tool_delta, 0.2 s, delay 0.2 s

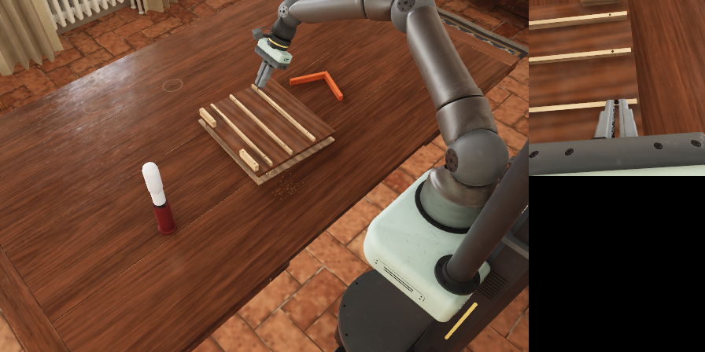R -14 888 1105, -40 87 -29, -60 0 80, 6. Base. Camera 963, 0 77 63, 100 0 0

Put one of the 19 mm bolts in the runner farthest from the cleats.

R498500503500500500494
